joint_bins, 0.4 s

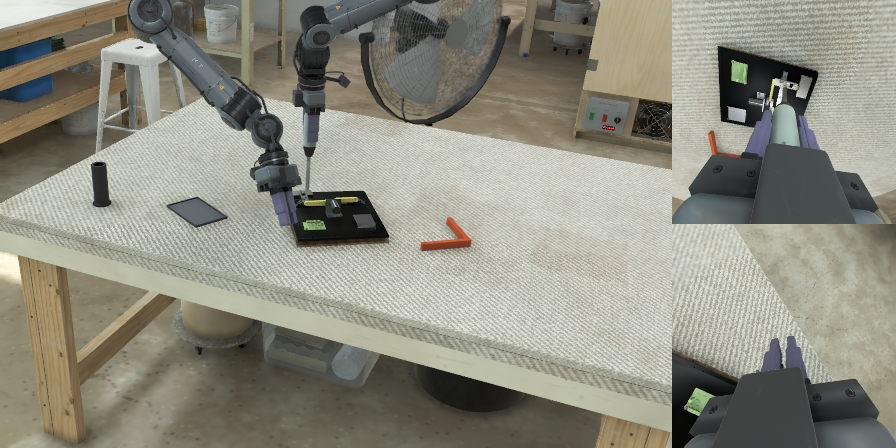R joints 18 42 -68 83 2 -38 53, 472 -262 888, 57 0 -82, 28 -94 19, 11. L joints 65 -11 -119 91 -67 -25 88, 228 -83 985, 1 1 -100, -97 25 0, 35. Torso joints 688. Base. Camera 1857 -953 1663, -77 45 -45, 48 87 6

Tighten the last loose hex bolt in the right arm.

128 128 128 128 128 128 128 29 122 127 124 119 135 127 121 1 128 128 128 128
